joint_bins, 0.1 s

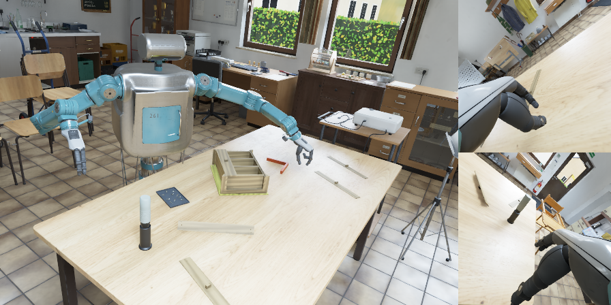R joints -8 59 34 129 61 -84 18, 399 -426 221, 1 -1 -100, 100 0 1, 96, tips 15 -12 123, 21 106 124, 4 106 125. L joints 46 72 -45 72 47 -51 52, 522 640 107, 5 3 -100, -73 -68 -6, 11, tips 15 -28 125, 15 -66 125, 6 -44 74. Torso joints 288. Base. Camera 1656 -593 841, -76 51 -40, 52 85 10

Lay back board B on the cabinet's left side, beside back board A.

128 128 128 129 128 127 129 255 128 128 128 128 128 128 128 128 128 128 128 128 127 129 129 127 31 128 128 128 128 128 128 128 128 128 128 137 112 120
